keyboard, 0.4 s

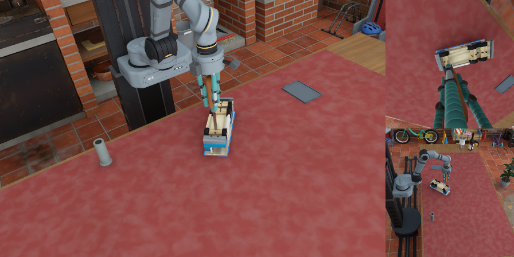R -20 706 998, 0 100 -1, -30 0 95, 32. Base. Camera 906, -8 63 77, 99 13 0

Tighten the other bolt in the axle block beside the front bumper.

> f1 w1 x32
